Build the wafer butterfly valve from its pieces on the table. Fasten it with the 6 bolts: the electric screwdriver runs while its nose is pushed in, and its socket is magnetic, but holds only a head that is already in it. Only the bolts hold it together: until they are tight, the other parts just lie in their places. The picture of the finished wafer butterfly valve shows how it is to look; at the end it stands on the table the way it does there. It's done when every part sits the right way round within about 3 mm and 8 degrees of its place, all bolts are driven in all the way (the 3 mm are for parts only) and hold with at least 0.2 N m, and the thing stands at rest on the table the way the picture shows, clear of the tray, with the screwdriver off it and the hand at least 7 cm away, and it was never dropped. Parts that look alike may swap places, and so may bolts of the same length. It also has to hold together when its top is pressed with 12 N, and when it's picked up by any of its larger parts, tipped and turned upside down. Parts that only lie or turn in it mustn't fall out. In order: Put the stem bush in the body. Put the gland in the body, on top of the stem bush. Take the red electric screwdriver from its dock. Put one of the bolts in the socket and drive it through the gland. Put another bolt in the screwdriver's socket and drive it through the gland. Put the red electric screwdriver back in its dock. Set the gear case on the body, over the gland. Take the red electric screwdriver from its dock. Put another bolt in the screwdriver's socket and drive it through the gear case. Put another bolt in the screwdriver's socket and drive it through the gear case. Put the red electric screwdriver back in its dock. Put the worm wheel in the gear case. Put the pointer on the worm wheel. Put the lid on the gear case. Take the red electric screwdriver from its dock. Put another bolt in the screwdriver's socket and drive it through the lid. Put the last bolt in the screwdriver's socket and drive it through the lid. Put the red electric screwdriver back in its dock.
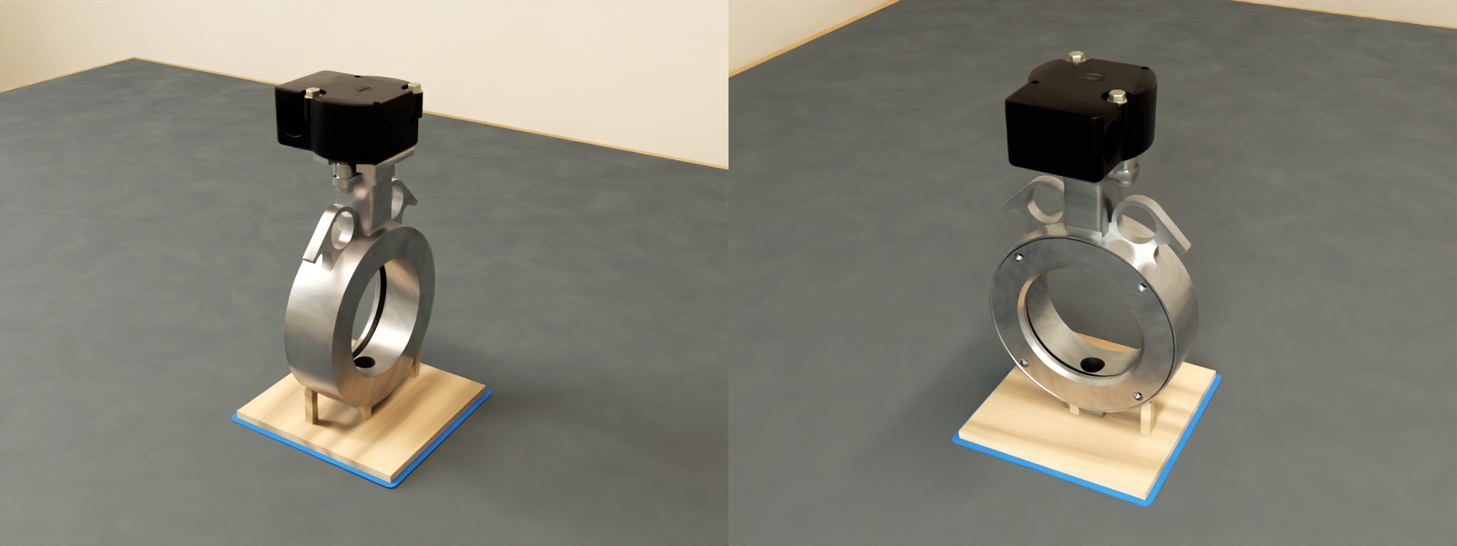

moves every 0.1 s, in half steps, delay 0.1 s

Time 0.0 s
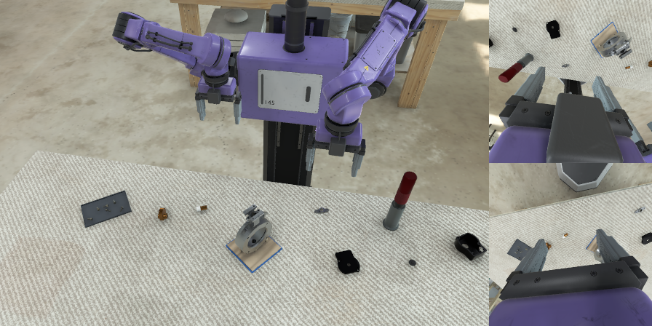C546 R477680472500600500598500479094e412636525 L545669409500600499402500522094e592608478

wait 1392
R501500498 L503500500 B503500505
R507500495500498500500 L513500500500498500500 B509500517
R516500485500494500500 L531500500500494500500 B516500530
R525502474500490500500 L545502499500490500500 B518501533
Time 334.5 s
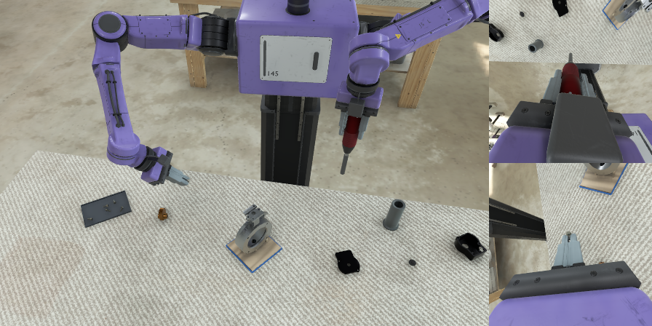C546 R453714442565575511481530407002e403628507 L558660432500600500407500537035e632592469

R651452484482484456500e512516455 L375426514499492502500
R649452486482484456500 L386432513499492502500
R648450487481486455500 L406444512
R648448487481488455500 L428458510499494502500
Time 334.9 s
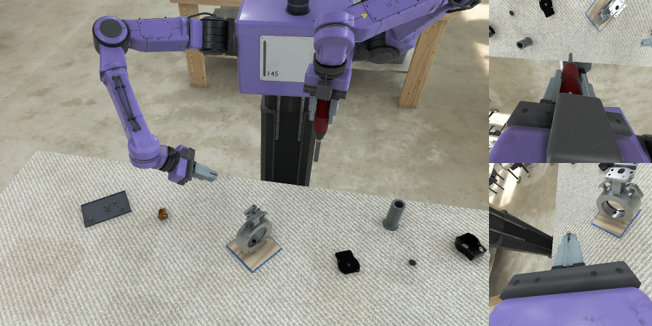C546 R475706440579560512495525403002e405629500 L539650435501600500406501533035e615584468

R648448487478490455500 L452472507
R648450487478490455500 Le478494495
R647452489478492455500e524542441
R644452489480492459500
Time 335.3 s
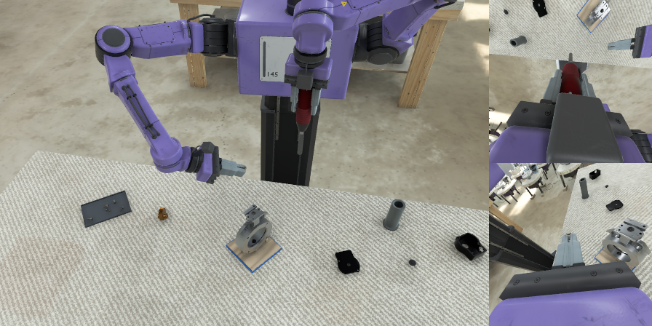C546 R496699438590543512507515401002e408632492 L530645436500600499405500531035e607582468

R637456491482494463500 L500496500502500501500
R627462496485496471500
R611470500490498478500
R594480504
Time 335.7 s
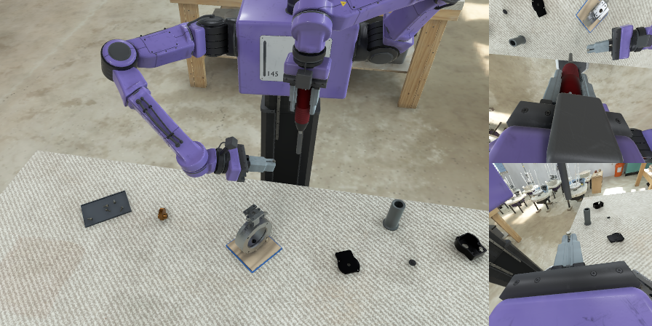C546 R516692436596526513513503401002e413637482 L530644436500600500405500531035e607582467

R573488504
R553492506
R533496505
R519498503
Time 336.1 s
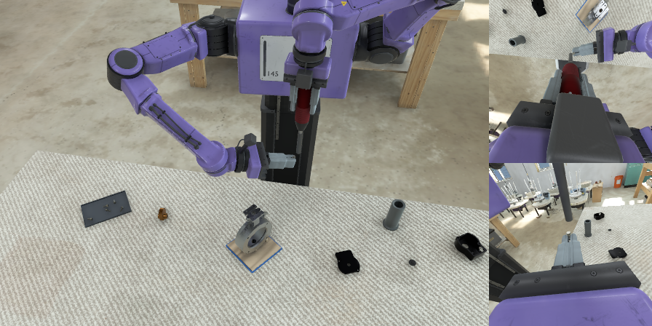C546 R528690437597521513513500401002e417640477 L530644436500600500405500531035e607582467

hold
hold
hold
hold
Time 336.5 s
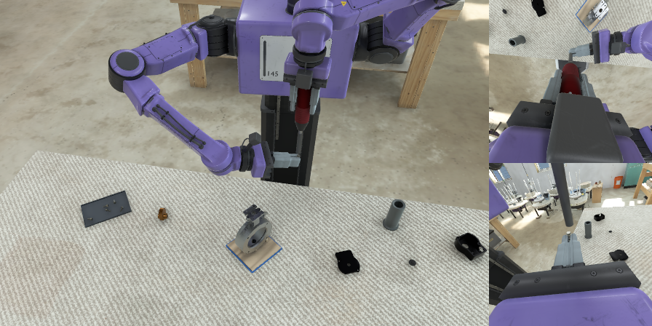C546 R531690437597521513513500401002e418640476 L530644436500600500405500531035e607582467

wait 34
L500500503
L502504504
L503508505
L505514507
L505516507
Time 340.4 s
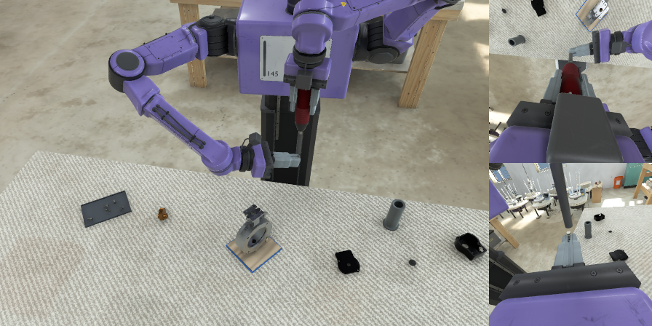C546 R531690437597521513513500401002e418640476 L530645436500600500405500531035e607582467

L503516505
R500498500
hold
hold
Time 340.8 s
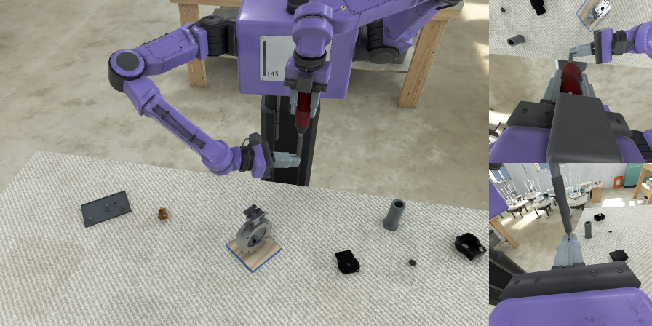C546 R531690437597521513513500401002e418640476 L530648437500600500405500531035e608582467

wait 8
L500500500
hold
L502502501
L502502501
L500504503
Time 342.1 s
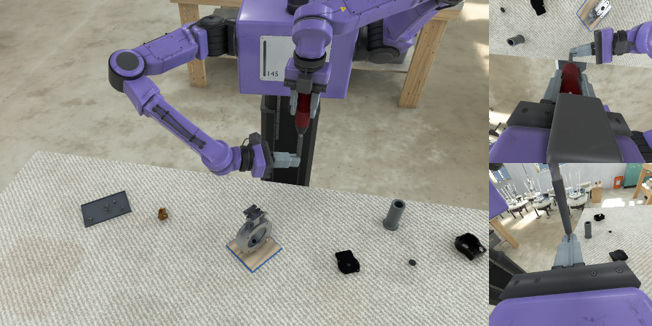C546 R531689437597521513513500401002e418640476 L530648437500600500405500531035e608583467

hold
L499504502
L500496500
hold
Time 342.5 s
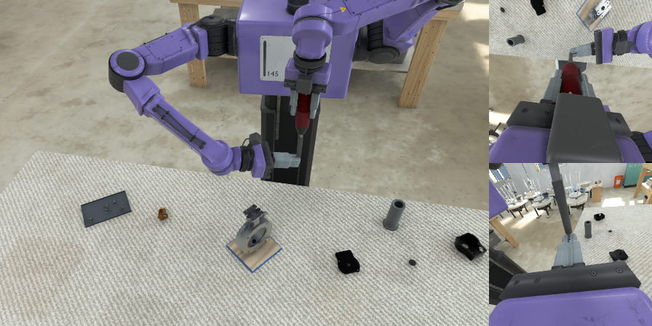C546 R531690437597521513513500401002e418640475 L530648437500600500405500531035e608582467

L502496501
hold
hold
hold
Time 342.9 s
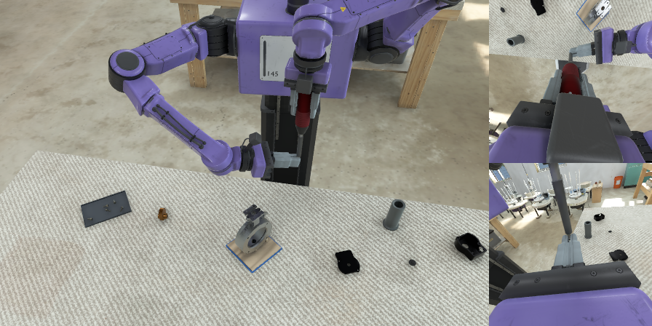C546 R531690437597521513513500401002e418640475 L530648437500600500405500531035e608582467

hold
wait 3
L500500500498506499500
L500502503498514499500
L500502503497528500500
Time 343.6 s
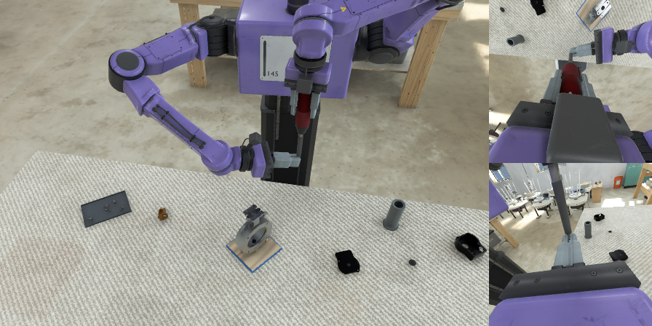C546 R531689437597521513513500401002e418640476 L530648437500600500405500531035e608582467

L500502503497540500500
L502500501498548499500
L502500501498554499500
L500498500500556500500e512522474
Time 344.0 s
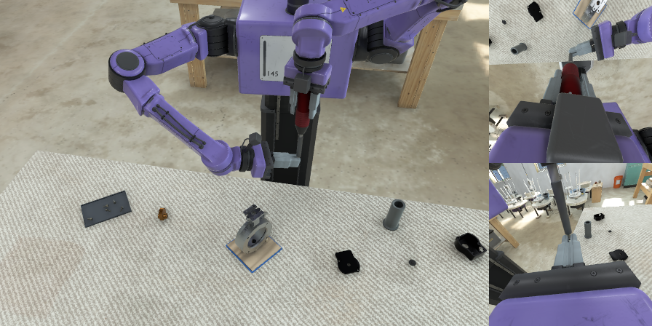C546 R531690437597521513513500401002e418640475 L530649437499600499411500546035e609584465

L500498500500556500500
L500498500500556500500
L501498498500556500500
L501498498500556500500
